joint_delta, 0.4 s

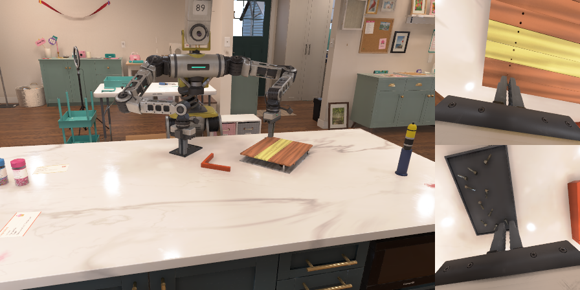R joints 54 35 -74 103 -119 91 -74, 403 -125 22, 0 0 -100, 67 75 0, 9. L joints 66 74 -83 114 -103 78 -95, 368 329 68, 0 0 -100, 69 -73 1, 6. Torso joints 386. Base. Camera 1789 -300 559, -91 22 -34, 23 97 2

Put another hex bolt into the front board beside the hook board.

R495501499492497492498501 L495498497497495494501494 B500500500
